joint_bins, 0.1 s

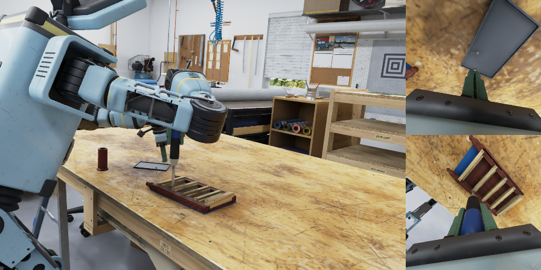R joints 92 51 -61 127 -95 107 11, 396 -226 201, -1 0 -100, 87 -49 -1, 32. L joints 77 14 -59 83 45 -91 19, 562 52 48, 18 -9 -98, 58 82 4, 2. Torso joints 423. Base. Camera -310 -1119 447, 67 72 -19, 74 -67 6

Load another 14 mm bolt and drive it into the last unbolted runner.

135 127 123 122 130 126 124 0 128 134 122 141 124 139 108 8 128 128 128 128
